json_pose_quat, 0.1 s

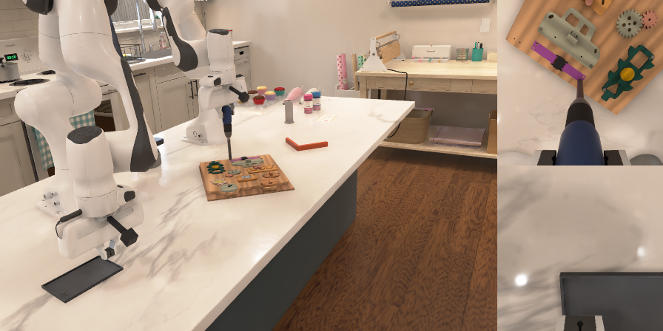R 423 -580 52, 0 0 -100, -13 -99 0, 2. L 298 119 197, 2 0 -100, -21 -98 -1, 34. Camera 1167 -1151 567, -50 80 -35, 86 51 -6
{"right": {"position": [0.423, -0.580, 0.052], "rotation": [0.000, -0.998, 0.064, -0.001], "gripper": 0.002}, "left": {"position": [0.298, 0.119, 0.197], "rotation": [0.003, -0.994, 0.105, -0.008], "gripper": 0.034}}

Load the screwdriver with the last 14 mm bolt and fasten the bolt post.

{"right": {"gripper": 0.000}, "left": {"position": [0.297, 0.120, 0.193], "rotation": [0.001, -0.994, 0.105, -0.008], "gripper": 0.025}}
